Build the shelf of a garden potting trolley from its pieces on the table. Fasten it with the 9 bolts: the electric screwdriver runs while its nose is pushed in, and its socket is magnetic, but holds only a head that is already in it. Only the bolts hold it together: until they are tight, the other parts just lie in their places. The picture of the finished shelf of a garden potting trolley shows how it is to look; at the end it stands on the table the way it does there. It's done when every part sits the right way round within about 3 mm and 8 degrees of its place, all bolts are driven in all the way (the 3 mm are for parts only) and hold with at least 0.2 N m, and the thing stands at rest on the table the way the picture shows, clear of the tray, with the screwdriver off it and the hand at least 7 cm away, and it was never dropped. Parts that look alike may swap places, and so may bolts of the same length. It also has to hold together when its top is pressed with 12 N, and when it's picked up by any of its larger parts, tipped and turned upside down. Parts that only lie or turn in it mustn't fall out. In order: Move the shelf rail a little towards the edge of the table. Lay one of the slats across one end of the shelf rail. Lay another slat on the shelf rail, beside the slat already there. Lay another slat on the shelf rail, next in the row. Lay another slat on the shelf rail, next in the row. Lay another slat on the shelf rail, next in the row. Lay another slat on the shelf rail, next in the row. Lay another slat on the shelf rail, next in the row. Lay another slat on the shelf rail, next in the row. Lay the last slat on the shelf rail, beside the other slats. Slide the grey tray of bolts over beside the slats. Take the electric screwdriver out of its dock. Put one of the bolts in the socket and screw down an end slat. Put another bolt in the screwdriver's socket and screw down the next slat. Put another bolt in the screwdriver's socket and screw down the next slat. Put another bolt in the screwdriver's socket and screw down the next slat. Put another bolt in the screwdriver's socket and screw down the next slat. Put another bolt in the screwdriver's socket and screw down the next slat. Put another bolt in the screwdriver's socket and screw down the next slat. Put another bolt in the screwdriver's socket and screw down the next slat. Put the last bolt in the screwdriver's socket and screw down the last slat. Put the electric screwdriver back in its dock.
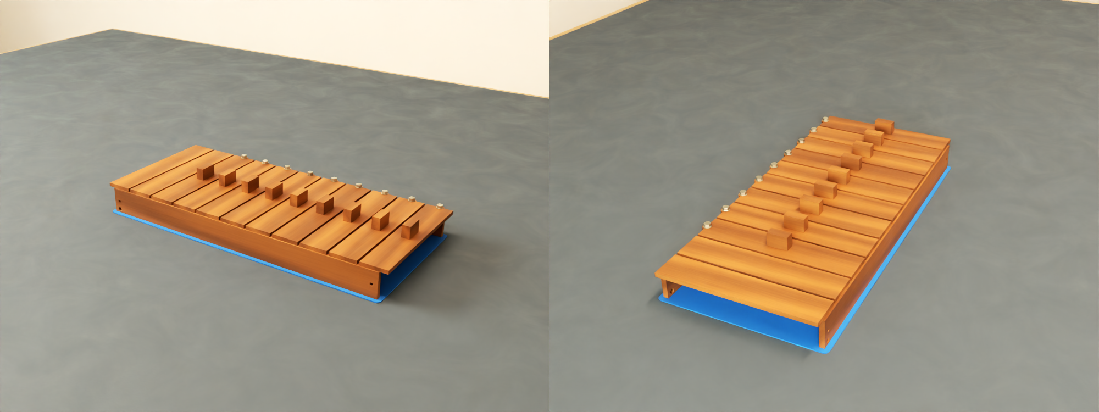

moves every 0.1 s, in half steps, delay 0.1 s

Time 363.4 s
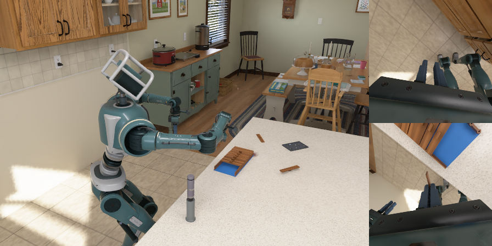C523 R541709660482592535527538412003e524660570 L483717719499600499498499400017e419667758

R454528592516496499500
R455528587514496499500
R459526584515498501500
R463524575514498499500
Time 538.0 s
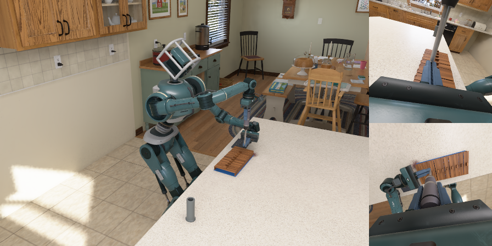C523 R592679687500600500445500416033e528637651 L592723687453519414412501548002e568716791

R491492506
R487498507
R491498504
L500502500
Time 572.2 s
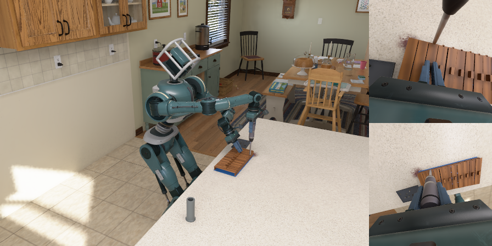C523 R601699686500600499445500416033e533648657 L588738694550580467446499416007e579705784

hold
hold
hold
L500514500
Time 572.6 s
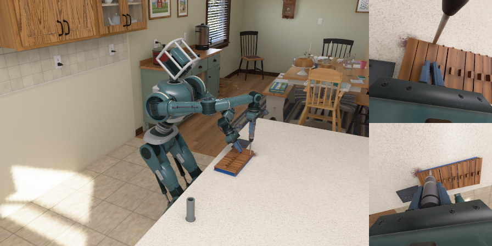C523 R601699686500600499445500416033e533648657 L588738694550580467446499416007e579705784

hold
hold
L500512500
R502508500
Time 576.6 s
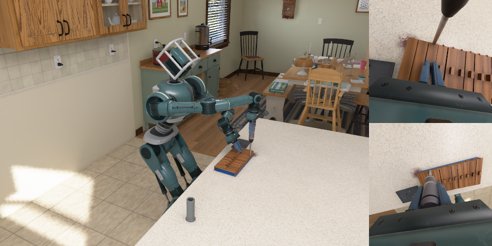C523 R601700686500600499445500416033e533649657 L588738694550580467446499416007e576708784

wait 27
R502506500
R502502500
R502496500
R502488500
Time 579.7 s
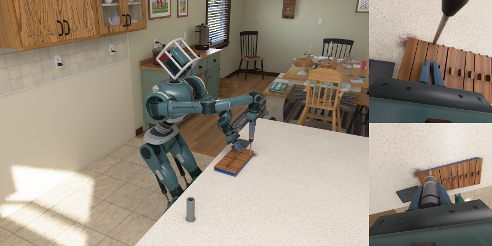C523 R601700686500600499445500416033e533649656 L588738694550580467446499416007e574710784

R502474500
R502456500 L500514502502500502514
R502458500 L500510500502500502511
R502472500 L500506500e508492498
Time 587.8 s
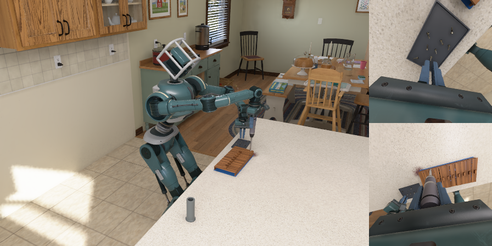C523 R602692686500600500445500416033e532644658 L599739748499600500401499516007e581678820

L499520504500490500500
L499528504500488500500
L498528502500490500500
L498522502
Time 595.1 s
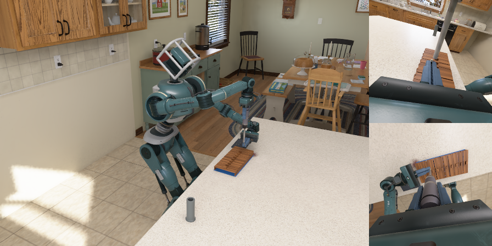C523 R590678687500600500445500416033e527636650 L591724687453520414412501548002e575707797

R505504497
R502504500 L500498500
R500504500
R500500502
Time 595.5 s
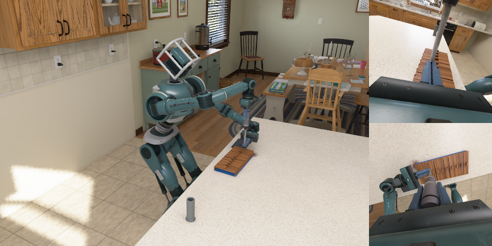C523 R591679687500600500445500416033e527637650 L592724687453520414412501548002e575707797

R500498502
R498498502
R496498501
R498498498
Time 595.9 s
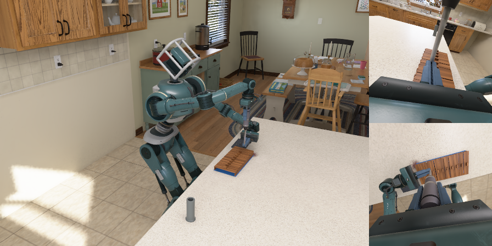C523 R591680687501600499445500416033e527637650 L592724687453520414412501548002e575707797

R499498496
R502498498
R502498500
R500498502
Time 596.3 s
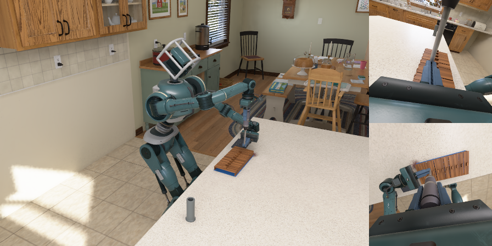C523 R591680686500600500445500416033e527637649 L592724687453520414412501548002e575707797

R498498502498510500500
R498500502498548500500
R500500502500584500500
R500500500500602500500
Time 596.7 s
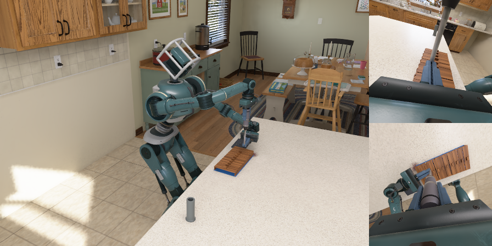C523 R591680687500600499428500431033e527637650 L591724687453520414412501548002e575707797

R500498500500606500500
R500500500500606500500
R500500500500598500500
R500500500500568500500
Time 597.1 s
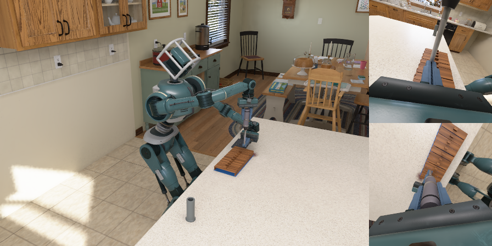C523 R592680687500600500400500499033e527636650 L592724687453520414412501548002e575707797

R500500500500536500500
R500500500500514500500
hold
L500498500498500500500
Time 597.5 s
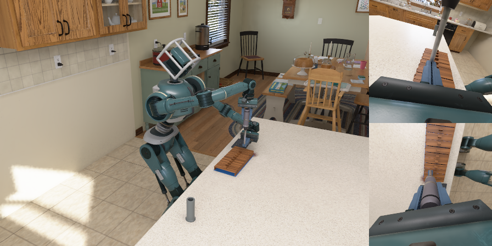C523 R592680687499600500403500523033e527635651 L592724687453520414412501548001e575707797

hold
hold
hold
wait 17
L498500500500500500514
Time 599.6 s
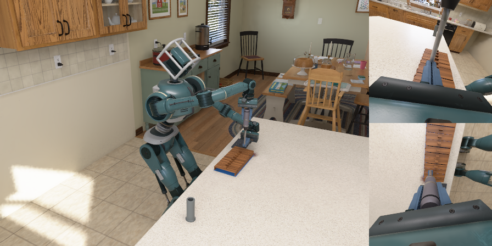C523 R592680687500600500403500523033e527635651 L592724687453519414412501548001e575707796

L498500500500500500511
hold
hold
R498496500 L502500502
R497496497 L503500505
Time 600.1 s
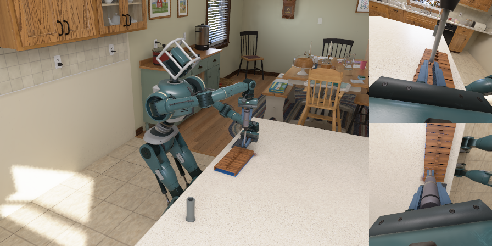C523 R592680687500600500403500523033e527635650 L591724687453519414412501548012e575707797

R494496491500498500500 L505500513504498501500
R492496483500494500500 L507500521511496502500e510482527
R494500483500484500500 L507500521519490502500
R499506486500470500500 L501504512531484504500
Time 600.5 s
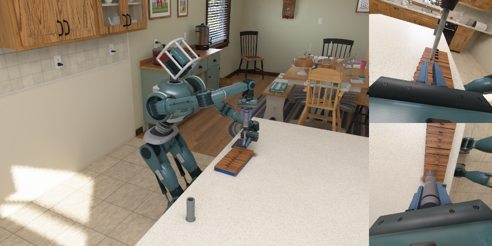C523 R591680685500600500402500521033e526635649 L592724690454522414412498547012e576705799

R503512493500460500500 L490508502542476507504
R505514497500456500500 L487510497547470508500
R507514496500456500500 L485512497546466506500
R509514496500458500500 L485512497544462505500
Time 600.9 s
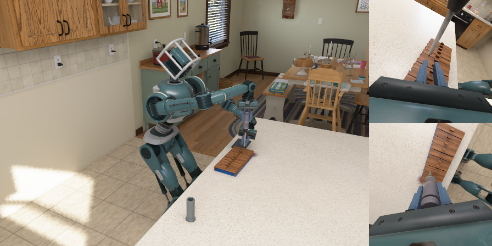C523 R591683683500600500400500496033e526637647 L591725691466543417406484530016e580696805

R507512496500460500500 L485510497542458503500
R507512496500460500500 L487508497538456504500e515478483
R507512496500460498500 L489508498535454503500
R507514496500460500500 L490510500533450499500
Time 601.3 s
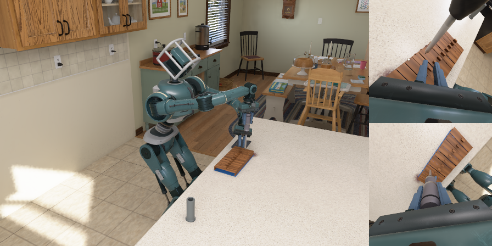C523 R593686682499600499406499466033e527639648 L588727690487566426403476496016e586686805

R507512496500458500500 L489506498528446496500
R508512498500458500500 L487506499525442495500
R508512498500458498500 L490504500521442492500
R509514496500456500500 L491502498516444488500
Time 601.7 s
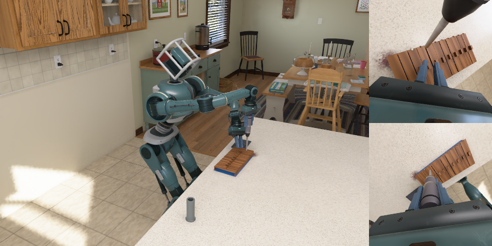C523 R594689682500600499420499440033e528642648 L585729690512581442412483457016e587688796

R509516496500460500500 L491502498512448487505
R505520497500468500500 L493504497509452486500
R504522499500476500500 L496510499507456486500
R502516500 L501522496504468489497
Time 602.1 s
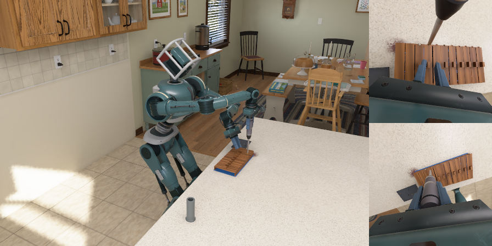C523 R596693681500600499440500420033e529644649 L583729689539583460433495426021e587692781

R502508500 L507528494501480494500
R500502500 L509524494
L505516495
hold
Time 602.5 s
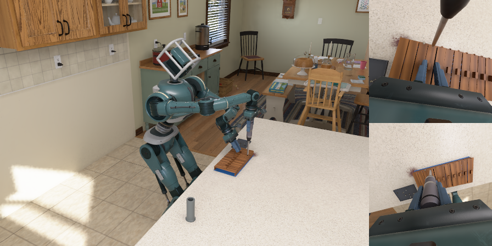C523 R596695681500600499445499417033e529646649 L584734688549581468446499416018e584696775

L500502500
hold
hold
hold
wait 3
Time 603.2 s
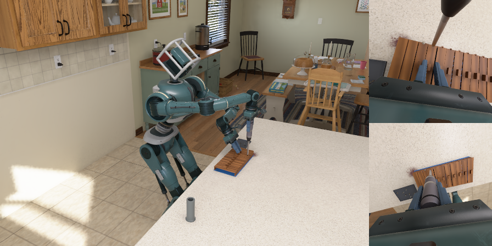C523 R596695681500600499444500417033e529646649 L585735687549581468446499416018e584696775

hold
hold
hold
hold
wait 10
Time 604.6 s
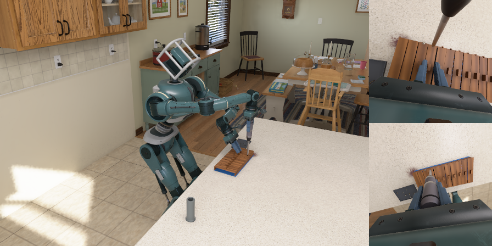C523 R596695681500600499444500417033e529646649 L585735687549581468446499416018e584696775

hold
hold
hold
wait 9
R502500498 L500502500
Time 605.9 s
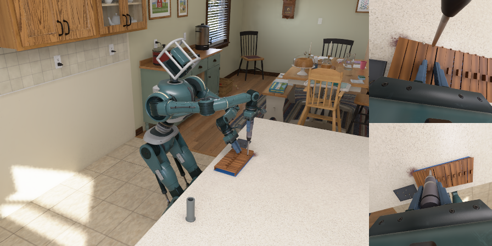C523 R596695681500600499444500417033e529646649 L585735687549581468446499416018e584696775

R505502497
R507502496 L500506500
R505502497 L500508502
R502502498 L498510502
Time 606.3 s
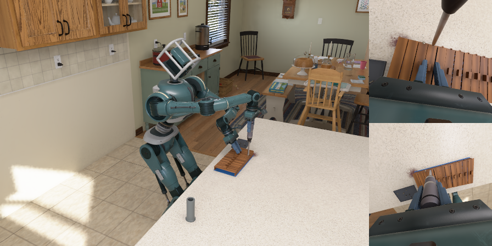C523 R598696680500600499445500417033e529646650 L585736687549581468446499416018e584696775

R500502498 L498510500
R500502500 L500510500
R500502500 L500508500
R498502500 L502504500
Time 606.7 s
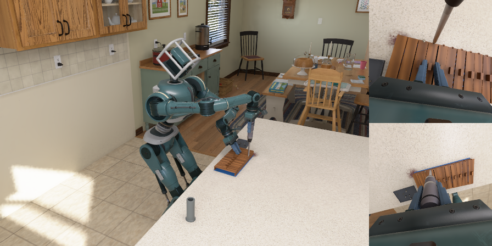C523 R598697680500600499444500417033e529646650 L584738688549581468446500416018e584697775

R498502500
hold
L500500500
hold
hold
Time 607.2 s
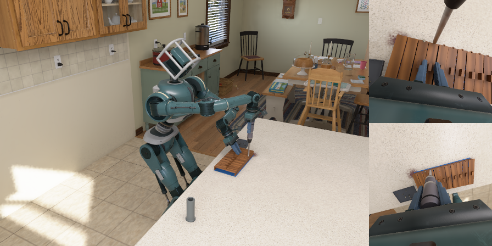C523 R598698680500600499444500417033e529647649 L585738687549581468446499416018e583698776

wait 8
R500498500
hold
hold
hold
hold
hold
R500500500
R500502498
R500504498
R500504500
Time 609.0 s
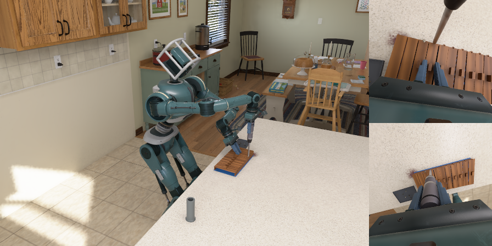C523 R598698680500600499444500417033e529647649 L585738687549581468446499416018e583698776

hold
R500502500
hold
hold
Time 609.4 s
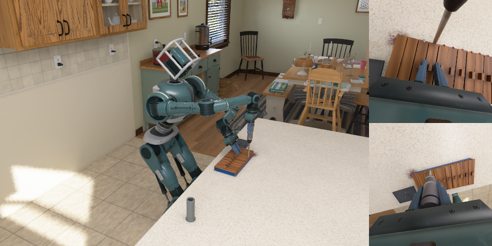C523 R598698680500600499445499417033e529647649 L585738688549581468446499416018e583698776

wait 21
R500500500
R500498500
hold
hold
hold
R502500500
hold
R500502500
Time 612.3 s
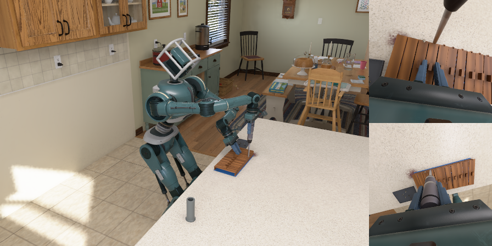C523 R598699680500600500445500417033e529647649 L585738687549581468446499416018e583698776

hold
hold
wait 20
L500500500500500500482
R500504500
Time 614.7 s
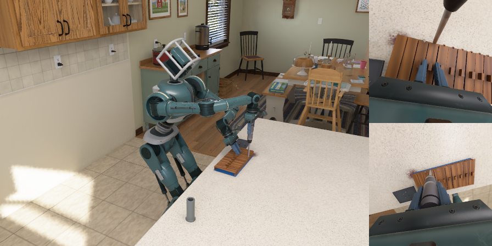C523 R598699680500600499444500417033e529647649 L585738688549581468446499416018e583698776

hold
R500506500
L500502500
R500506500 L500506500
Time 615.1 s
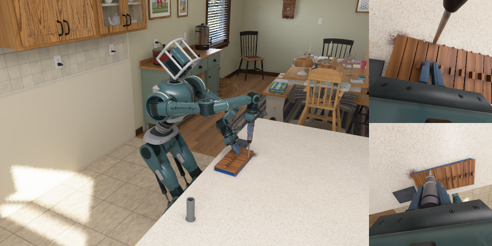C523 R598699680500600499444500417033e529648649 L585738688549581468446499416007e583698776

L500510500
R502506500 L500514500
R502508498
hold
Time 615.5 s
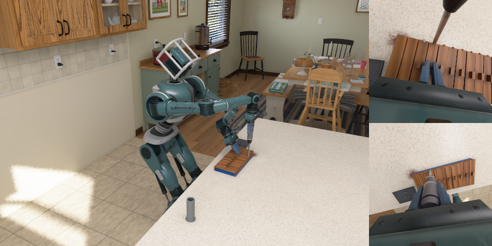C523 R598699680500600499444500417033e529648649 L585738688549581468446499416007e583698776

L500512500
R502508500
R502510500
hold
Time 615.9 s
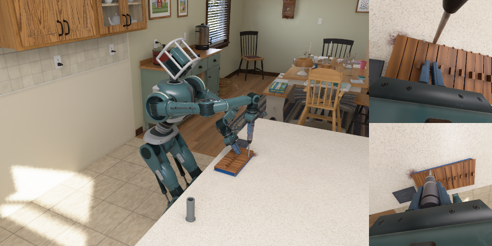C523 R598699680500600499444500417033e529648649 L585738687550581468446499416007e583698776

hold
hold
hold
L500514500
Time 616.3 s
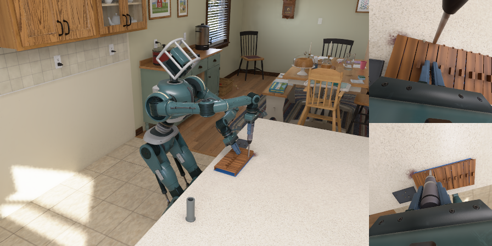C523 R598699680500600499445500417033e530648649 L585738687550581468446499416007e583698776

hold
L500512500502500502500
hold
hold
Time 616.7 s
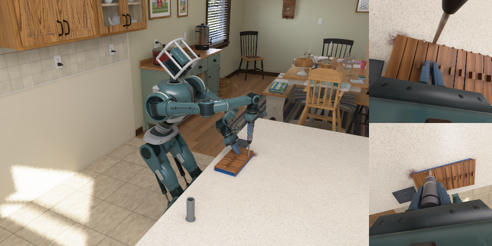C523 R598700680500600499445500417033e530648649 L585739687550581468446500416007e583698775

hold
R502508500 L500512500
hold
L500514500
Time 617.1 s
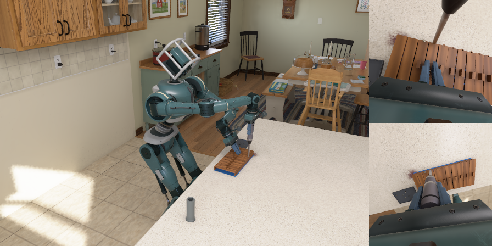C523 R598700680500600499445500417033e530648649 L585739687550581468446500416007e583698775

R500508498
hold
L500512500
R502508500
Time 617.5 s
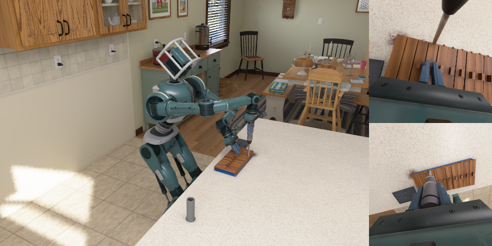C523 R598700680501600500444500417033e529648649 L585739687550581468446500416007e583698775

hold
hold
hold
hold
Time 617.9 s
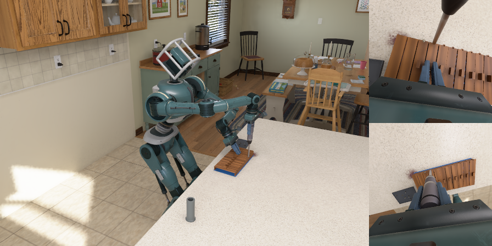C523 R598700680500600499444500417033e529648649 L585739687550581468446500416007e583698775

R502508500
L500514502
hold
R502508498
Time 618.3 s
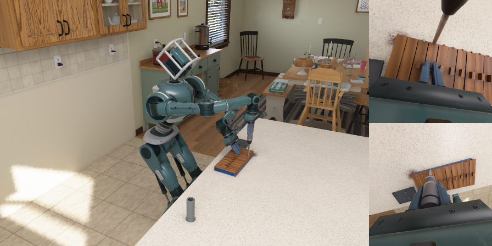C523 R598700680500600499445500417033e530648649 L585739687550581468446500416007e583698775

L500512502
hold
R500508500 L500514502
hold
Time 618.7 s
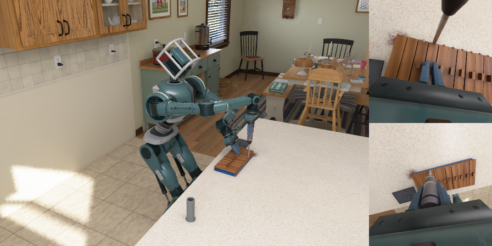C523 R598700680500600500445500417033e530648649 L585739687550581468446500416007e583698775

R502508500
hold
hold
R500508500
